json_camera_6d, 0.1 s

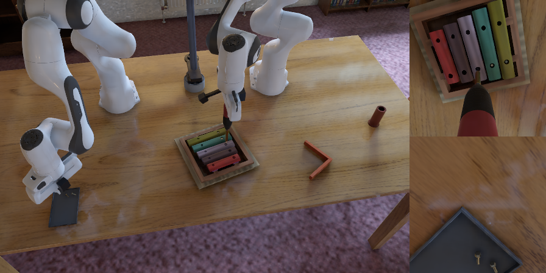R -518 187 1257, 0 64 77, 59 -62 52, 11. L 86 -100 1243, 0 64 77, -16 -76 63, 35. Camera 1137, 0 -64 -77
{"right": {"position": [-0.518, 0.187, 1.257], "rotation": [-0.810, -0.448, 0.378, 0.586, -0.624, 0.517], "gripper": 0.011}, "left": {"position": [0.086, -0.100, 1.243], "rotation": [-0.986, 0.127, -0.104, -0.164, -0.758, 0.631], "gripper": 0.035}}

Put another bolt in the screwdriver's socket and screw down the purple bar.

{"right": {"position": [-0.517, 0.189, 1.260], "rotation": [-0.809, -0.449, 0.380, 0.588, -0.622, 0.517], "gripper": 0.011}, "left": {"position": [0.086, -0.101, 1.242], "rotation": [-0.986, 0.128, -0.104, -0.165, -0.758, 0.632], "gripper": 0.025}}
